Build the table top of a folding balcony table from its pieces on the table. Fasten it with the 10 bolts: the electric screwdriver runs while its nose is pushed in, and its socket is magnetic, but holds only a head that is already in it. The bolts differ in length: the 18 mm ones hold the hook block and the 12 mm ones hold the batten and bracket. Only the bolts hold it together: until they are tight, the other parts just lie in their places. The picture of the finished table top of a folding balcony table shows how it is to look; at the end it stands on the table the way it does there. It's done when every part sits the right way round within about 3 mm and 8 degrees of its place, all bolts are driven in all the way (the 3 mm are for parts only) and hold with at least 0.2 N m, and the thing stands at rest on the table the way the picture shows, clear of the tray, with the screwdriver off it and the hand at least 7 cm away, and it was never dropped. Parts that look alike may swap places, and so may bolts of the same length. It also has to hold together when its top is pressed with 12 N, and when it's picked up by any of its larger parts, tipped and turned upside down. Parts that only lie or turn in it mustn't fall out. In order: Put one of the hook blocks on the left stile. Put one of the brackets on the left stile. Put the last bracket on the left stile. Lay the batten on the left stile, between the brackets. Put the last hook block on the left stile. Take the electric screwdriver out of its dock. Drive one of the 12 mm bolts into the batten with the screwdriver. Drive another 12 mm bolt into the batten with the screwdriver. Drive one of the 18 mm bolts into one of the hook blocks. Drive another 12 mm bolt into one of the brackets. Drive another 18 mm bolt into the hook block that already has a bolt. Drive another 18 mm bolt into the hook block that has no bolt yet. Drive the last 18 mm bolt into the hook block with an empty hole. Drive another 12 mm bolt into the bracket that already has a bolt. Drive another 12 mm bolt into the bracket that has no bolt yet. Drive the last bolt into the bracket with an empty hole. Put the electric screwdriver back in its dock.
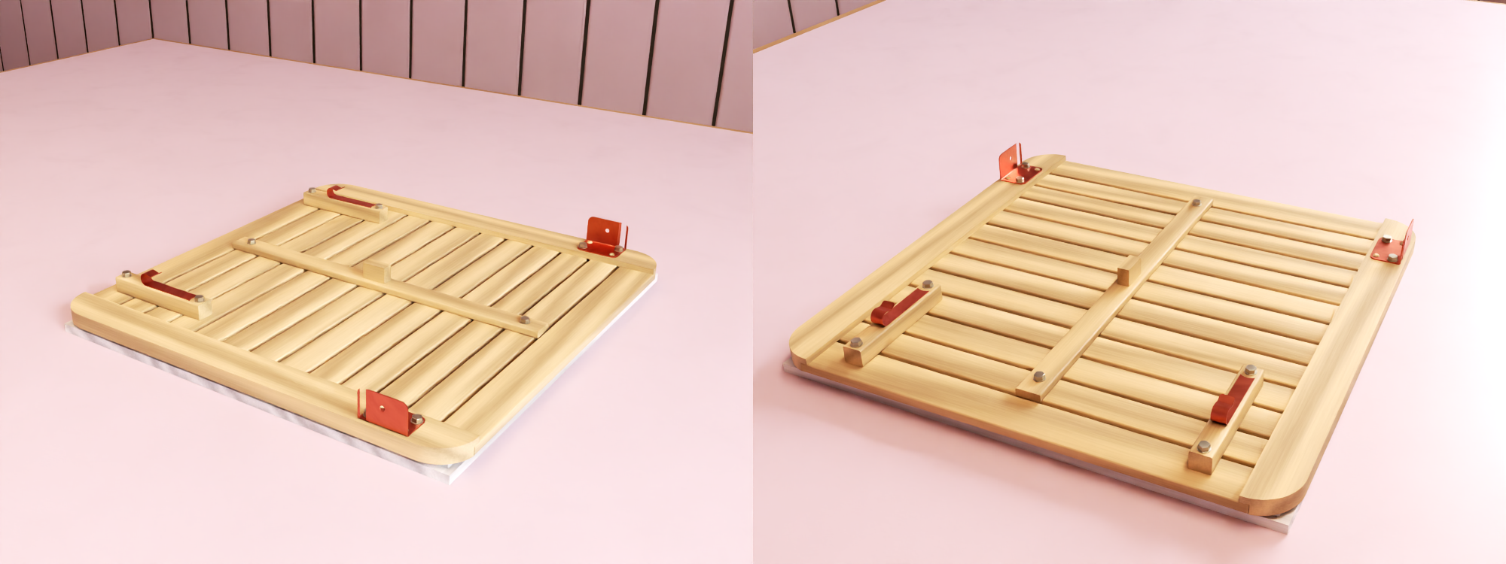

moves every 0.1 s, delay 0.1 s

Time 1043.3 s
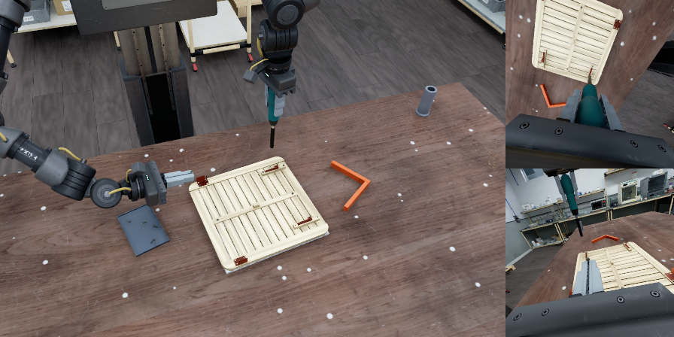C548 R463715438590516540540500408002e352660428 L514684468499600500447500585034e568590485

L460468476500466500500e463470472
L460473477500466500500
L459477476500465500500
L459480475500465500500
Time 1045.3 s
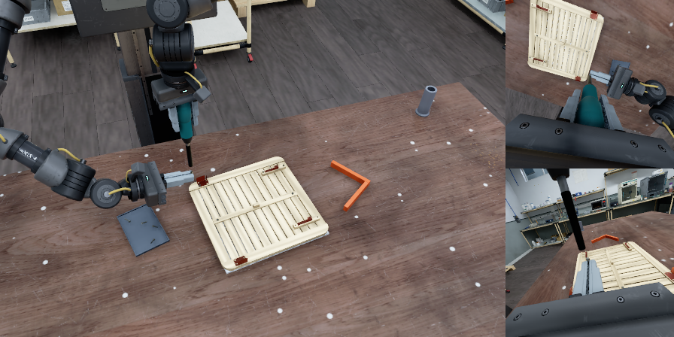C548 R463715438590516540540500408002e351661428 L463672438500600500411500454034e518580454

hold
hold
hold
hold
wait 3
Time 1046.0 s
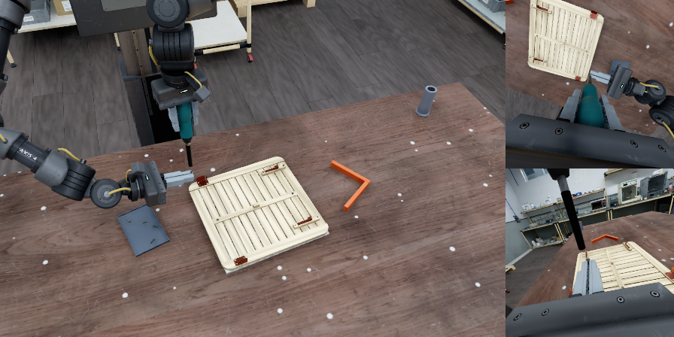C548 R463715438590516540540500408002e351661428 L463672438500600500411500454034e518580454

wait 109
L500500500
L500502498
L500505497
L500507497
L500507498
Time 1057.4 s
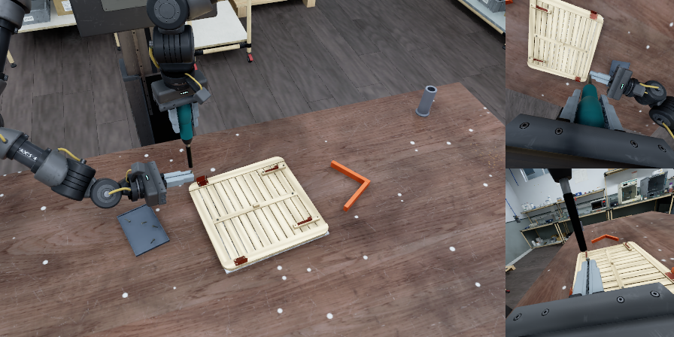C548 R463715438590516540540500408002e351661428 L463673437500600501411500454034e517582454

L500506500e499502499
L500505501
L500504501
L500503501500501500500
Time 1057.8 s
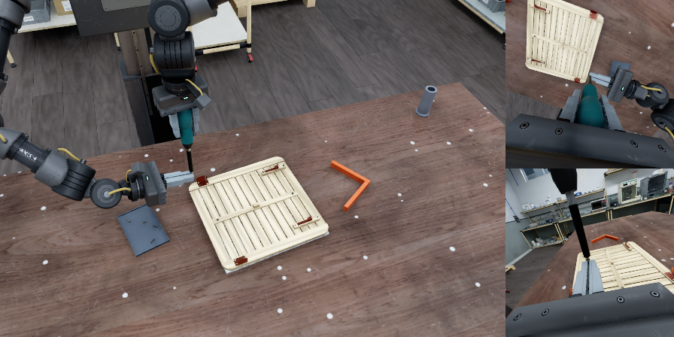C548 R463715438590516540540500408002e351661428 L463676437500600500411500454034e517583454

L500501500500507500500
L500500500500515500500
L500499500500526500500
L500500501500534501500
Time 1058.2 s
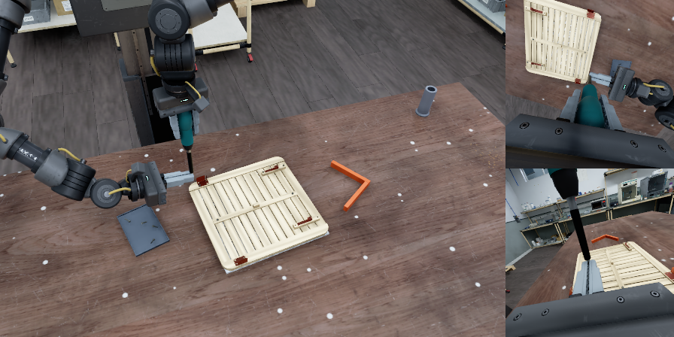C548 R463715438590516540540500408002e351661428 L463677437500600501406500466034e517583453

L500500501500541501500
L499499501500544500500e495490502
L499499501500546500500
L498499501500545500500
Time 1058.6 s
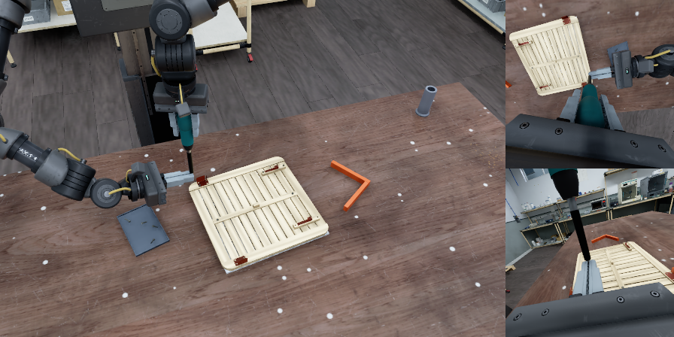C548 R463715438590516540540500408002e351661428 L463677437499600501401499512034e516581454

L499499500500546500500
L500499500500546500500e495490501
L500499500500546501500
L500499501500545500500
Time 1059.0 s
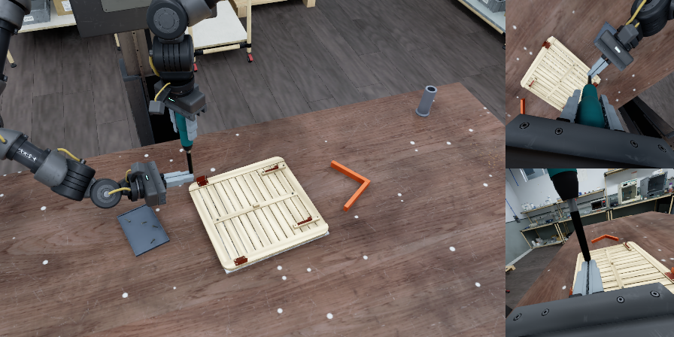C548 R463715438590516540540500408002e351661428 L463677437500600500426499567034e514578454

L499499501500544500500
L499498501500544500500
L500498500501543500500e494490503
L500499500500539500500
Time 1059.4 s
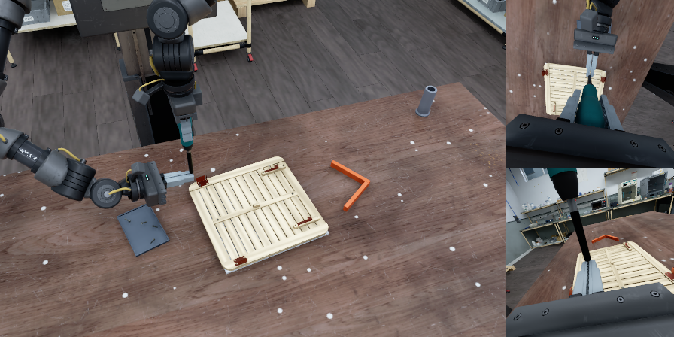C548 R463715438590516540540500408002e351661428 L463677437500600501476499597034e512575455

L500500500500520500500
L500500500500501500500
L500500500500490500500
L500500501500490500500
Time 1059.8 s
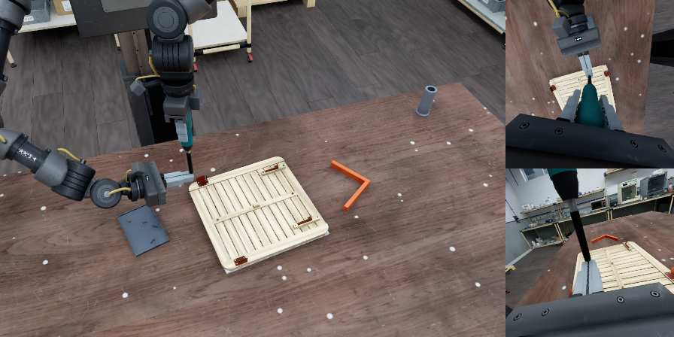C548 R463715438590516540540500408002e351661428 L463677437500600501507499600034e511573455

L500498501500494500500
L500497501
hold
hold
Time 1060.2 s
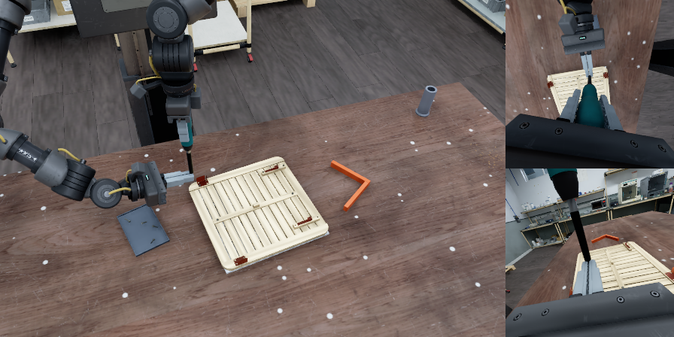C548 R463715438590516540540500408002e351661428 L463677437500600501497499600034e511574455

L500498500
hold
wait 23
R500500500500500500514
R500500500500500500508
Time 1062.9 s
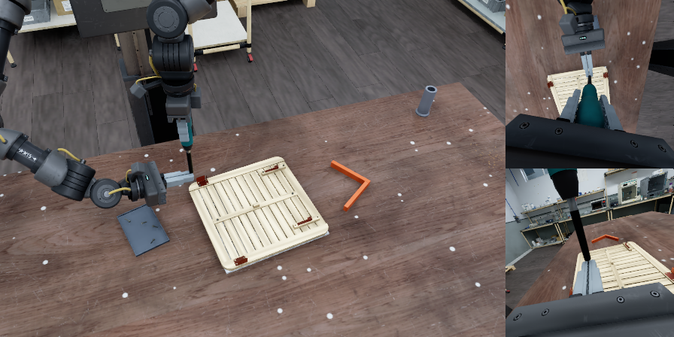C548 R463715438590516540540500408002e351661428 L463677437500600501497499600034e511574455

hold
hold
hold
R495500498
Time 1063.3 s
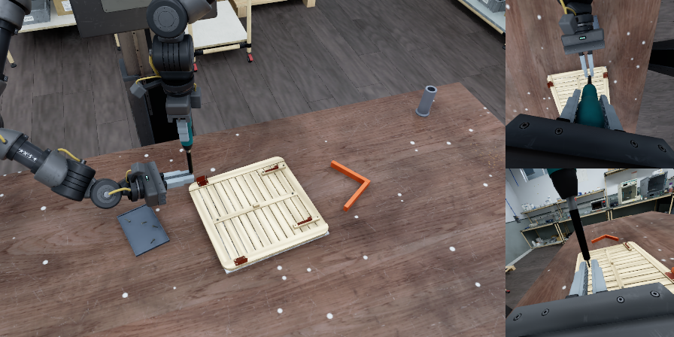C548 R463715438590516540540500408009e351661428 L463677437500600501497499600034e511573455

R488500495
R479500491500500502500 L501494500
R472500489501500505500 L503488500500499500500
R467503489504499513500 L511484498499496500500
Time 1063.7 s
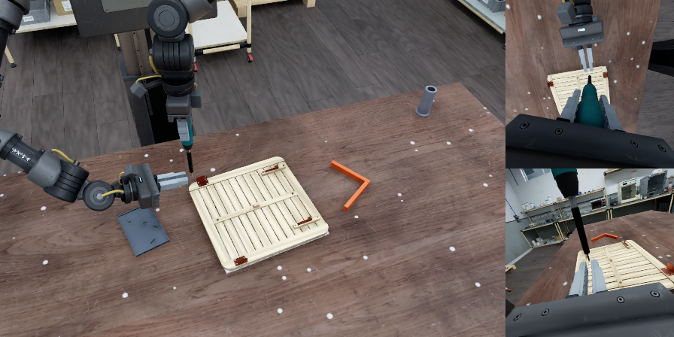C548 R457715435590518540540502408009e346658427 L463675437500600501497499600034e512572456

R465508491507498522500 L522485496500493500500
R467510493509498530500 L537490492500490500500
R470512495509500534500 L549495488500487500500e534496512
R473512496509502536500 L555502486500485500500
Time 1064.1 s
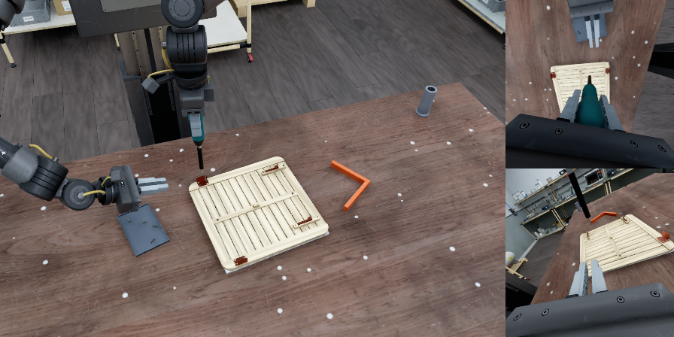C548 R444718432579543544537524410009e341647422 L475671434500600501485499599034e522570460

R474512498508503536500 L555506485500484500500
R476511498506504536500 L553511486500484499500
R476511499504506537500 L554515487499484499500
R477511499502508536500e528476484 L554519487499484499500
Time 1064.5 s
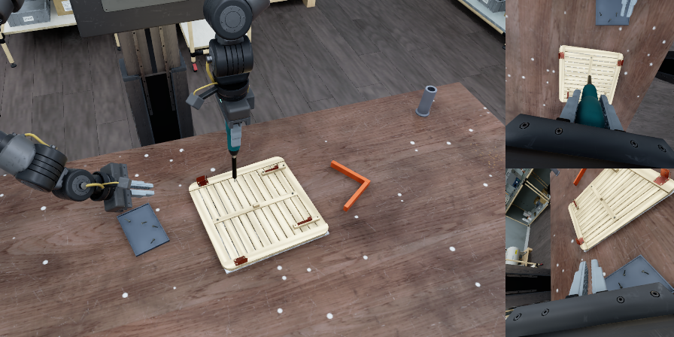C548 R435722431558568545518544412009e344639417 L493674429500600501467499594034e532572463

R477513499501509536500 L554522487499484500500
R479514498499510536500 L552524488500485500500e528527508
R479514498497511536500 L551527490500486500500
R479515499495512535500 L547530492500486500500
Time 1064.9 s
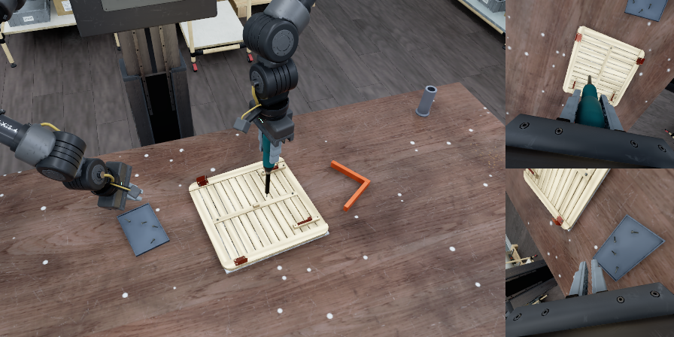C548 R427727430527587541485545412009e356631412 L514683424499600500448499585034e544580466

R479516499493512534500 L543532492499487499500e519535507
R480518499491512533500 L533533494499490499500
R481521498489512532500 L523534495500493500500
R484524499489511528500 L512529496
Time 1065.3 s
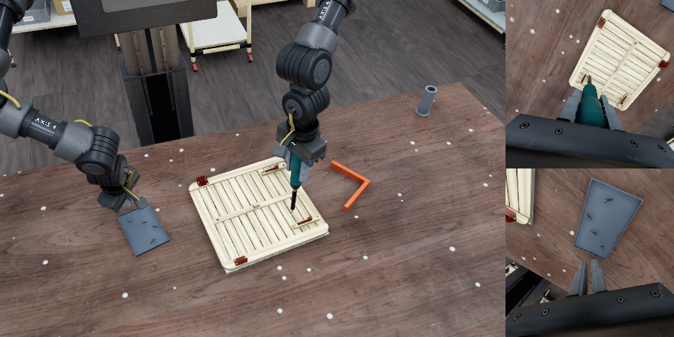C548 R419734430492595530455524414009e373631410 L530696421500600500435500576034e552593469

R487526500490509522500 L504523498
R492525500493505513500 L500515499499500499500
R495524501496502506500 L499509500
R498518501499501502500
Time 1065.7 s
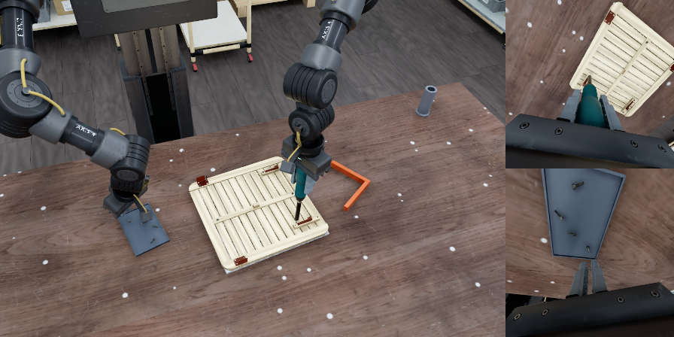C548 R414743429470593522443501418009e389637415 L532705420500600500434500575034e551600468

R499513501
hold
L500499500
hold
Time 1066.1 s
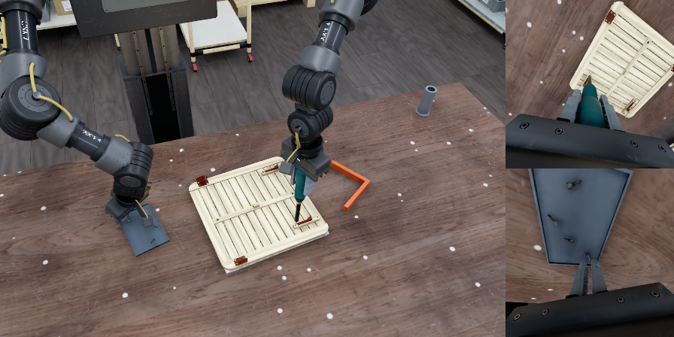C548 R414748429469593522442500419009e391641417 L532706420500600500434500575034e551601468

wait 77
R500501500
R500503500 L499500501
R500506499 L499501502
R500506499 L499504502
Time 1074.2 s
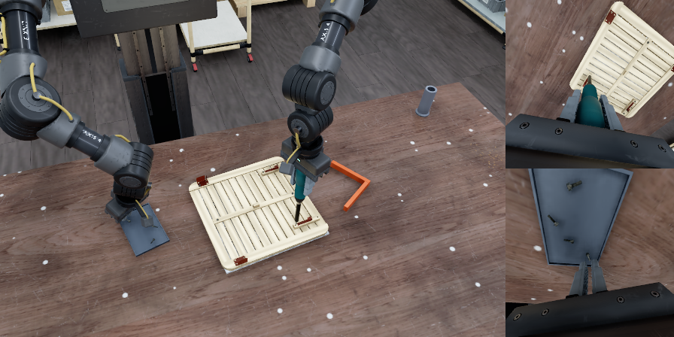C548 R414748429470593522442500419009e391642417 L532706420500600500434500575034e551601468

R499506499 L500505501
R499504500 L500506500
R500503501500500500503 L500505500
R500501501500500500503 L499504500
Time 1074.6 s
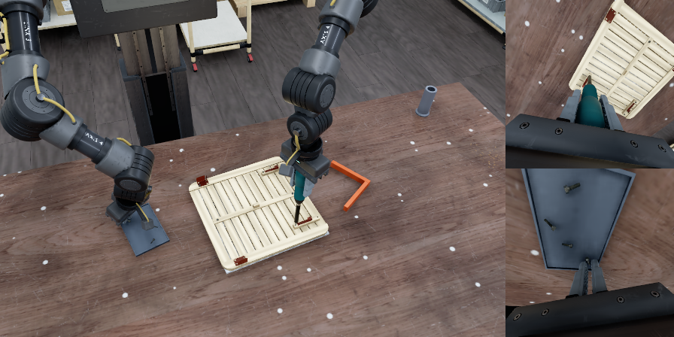C548 R414750429470593522442500419009e392643418 L532708421500600500434500575034e551603468

R500501501500500500503 L499503500
R500500500500500500503 L499502500
R500500500500500500496 L499502501
L499501501
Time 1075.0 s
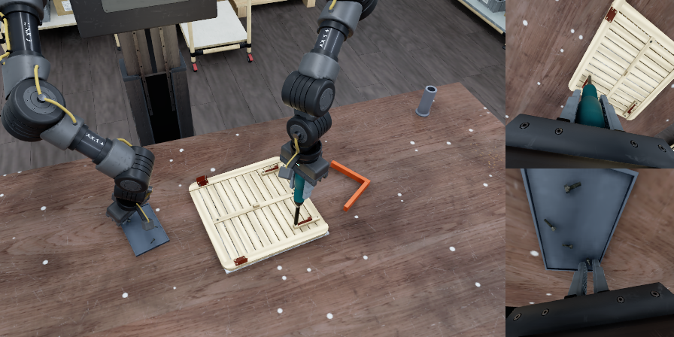C548 R414751429469593522442500419013e392644418 L531710421500600500434500575034e551604467

R500500501499500499500
R501500501497500496500 L500500500
R501501501494500491500
R501501500491499487500
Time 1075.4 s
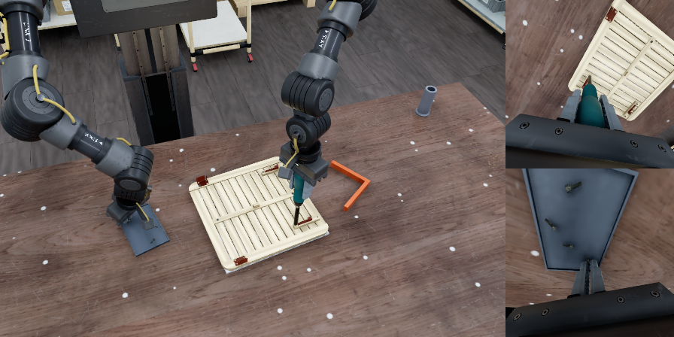C548 R414751429471593521442500419005e391643418 L531710421500600499434501575034e551604467

R501502500489500485500
R502502500489500485500
R502502500491500487505
R502501500494500491500
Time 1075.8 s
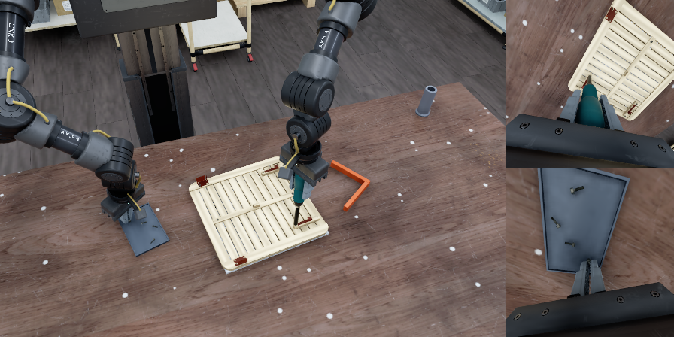C548 R415751429488599508442500418005e378642415 L531710421500600500434501575034e551605467

hold
R500500500
hold
R499500501
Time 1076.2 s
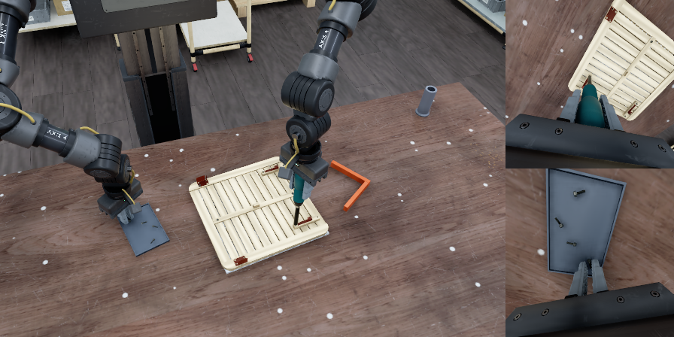C548 R415752429496600503442500418010e372643415 L531710421500600500434500575034e551604467

R498500501
R498500501
hold
hold
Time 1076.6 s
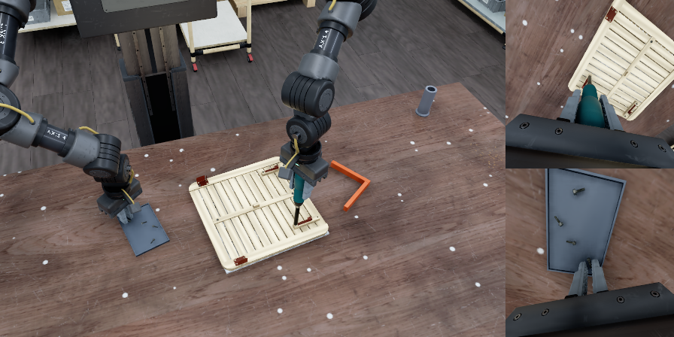C548 R415752429496600503442500418010e372643415 L531710421500600500434500575034e551605467

R500500500500500500497
hold
R500500500500500500497
hold
hold
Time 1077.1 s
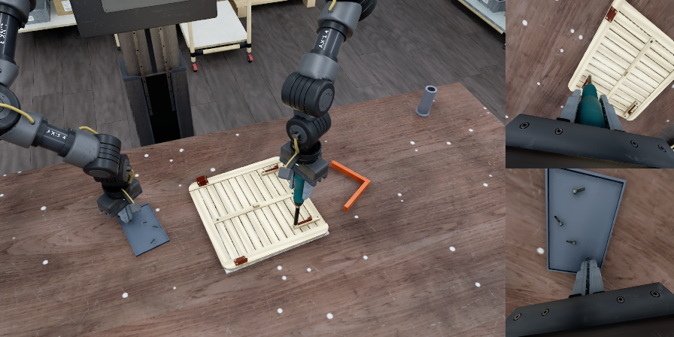C548 R415752429496600503442500418002e372643415 L531710421500600500434500575034e551604467

hold
hold
hold
hold
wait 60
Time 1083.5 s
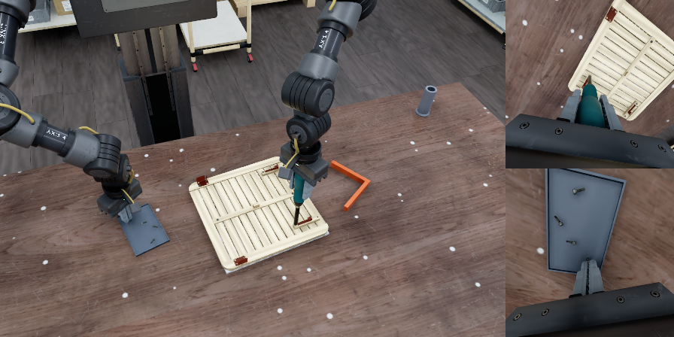C548 R415752429496600503442500418002e372643415 L531710421500600500434500575034e551605467

hold
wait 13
R500498500 L500501500
R500492500 L500502500
R501484500500499499500e497487495 L500503500
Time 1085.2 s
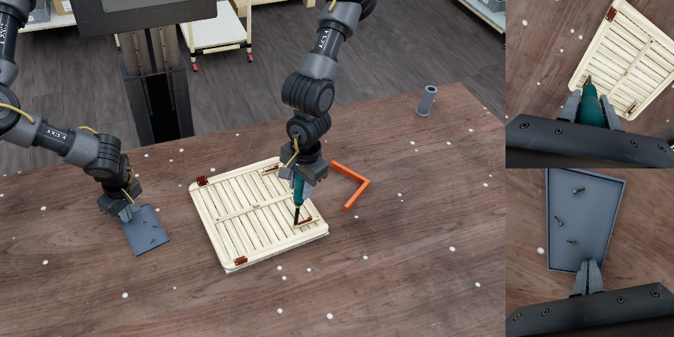C548 R415751429496600503442500418002e372643415 L531710421500600500434500575034e551605467

R504475500501498495500 L500505500
R510470501501495489500 L500505500
R519467503501492481500
R526469505500488474500
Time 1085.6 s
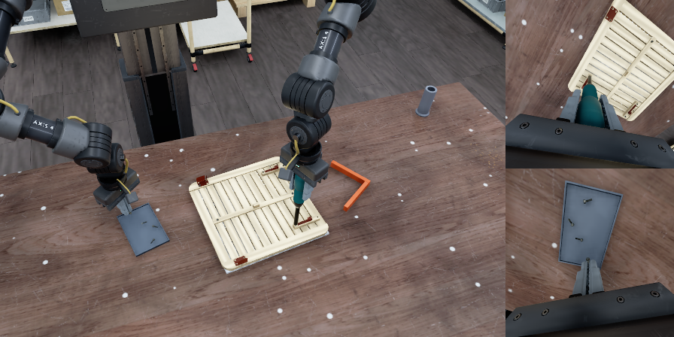C548 R417742430505600503446506416002e367637413 L531711421500600500434500575034e550605467

R530473505499487470500 L500504500
R532476506497486467500
R534479505496487467500e453512517
R535480505494487466500 L500505501
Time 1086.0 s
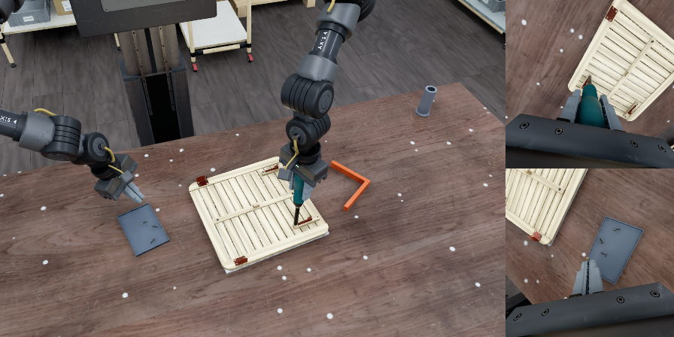C548 R428731432542591505467521408002e349635414 L531711421500600500434500575034e550605467

R535482504492488466500
R534484505491490465500
R535484505490491465500
R535484506489492466500 L501504500
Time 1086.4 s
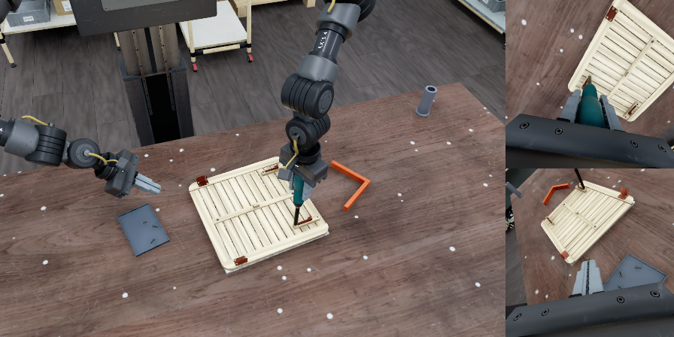C548 R442724434576565506491520403002e337643422 L531711421500600499434501575034e550605467

R537483506488494467500
R538484507488496470500e516536517
R535486506490497475500
R530488505493498481500 L500504500
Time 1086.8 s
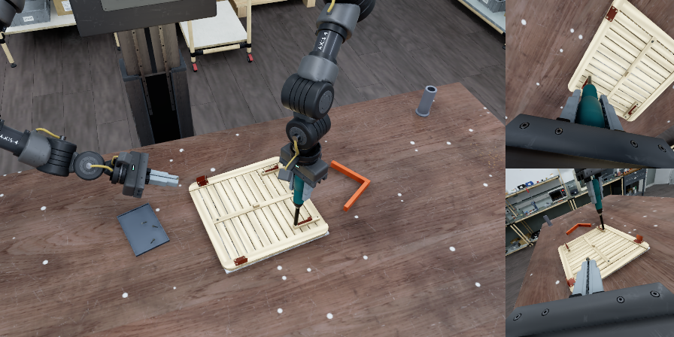C548 R455718436595531506504506400002e338656429 L531711421500600500434500575034e550605467

R523491504496499488500
R516494503498500494500 L500504500
R508498501
hold
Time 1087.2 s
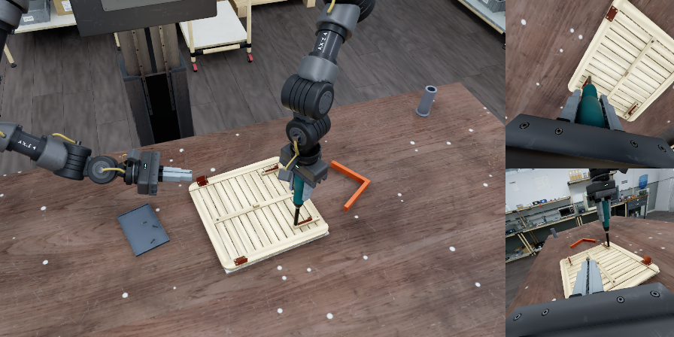C548 R463715438598517506506500400002e344663432 L531711421500600500434500575034e550605467

L500504500
hold
hold
L500504500
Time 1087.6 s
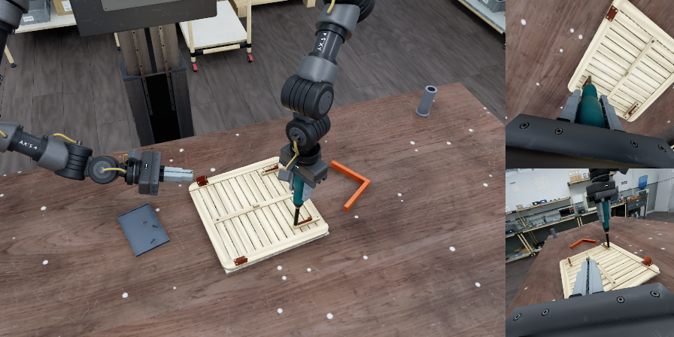C548 R463715438598517506506500400002e345663432 L531712421500600500434500575034e550605467

L500505500
hold
hold
hold
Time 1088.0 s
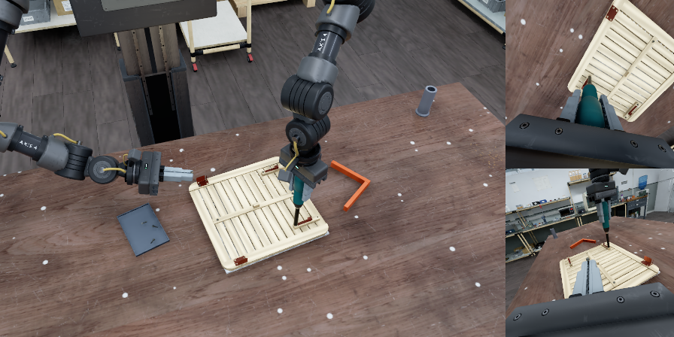C548 R463715438598517506506500400002e345663432 L531712421500600500433500575034e550606467

hold
hold
hold
hold
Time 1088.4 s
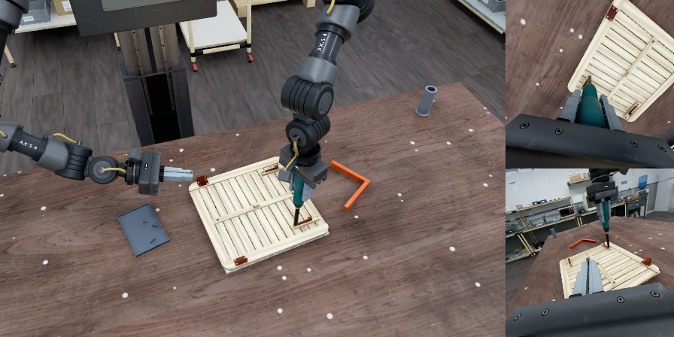C548 R463715438598517506506500400002e345663432 L531712421500600500433500575034e550606467

hold
hold
L500504500
hold
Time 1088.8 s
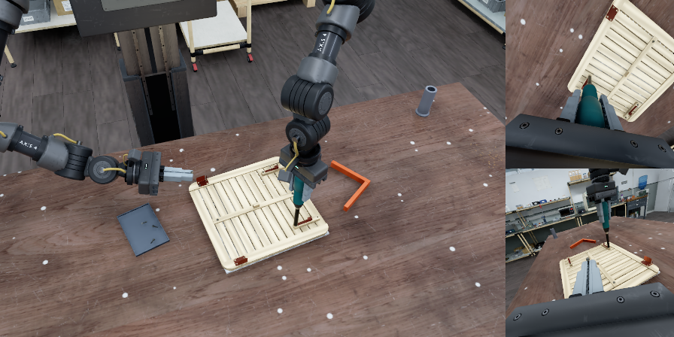C548 R463715438598517506506500400002e345663432 L531712421500600500434500575034e550606467

L500504501
hold
L500504500
L500504500
